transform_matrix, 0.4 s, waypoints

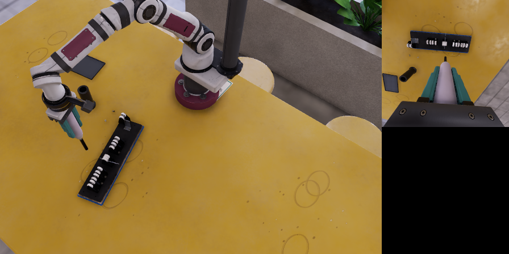R 459 -96 986, -2 -2 -100, 96 28 -2, 29. Camera 673 495 1875, -41 -32 -85, -62 79 0
matrix: -0.284 0.959 -0.016 0.459 0.959 0.283 -0.020 -0.096 -0.015 -0.021 -1.000 0.986; gripper: 0.029

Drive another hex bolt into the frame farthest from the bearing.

matrix: -0.284 0.959 -0.004 0.512 0.959 0.284 -0.009 -0.021 -0.008 -0.006 -1.000 0.972; gripper: 0.000
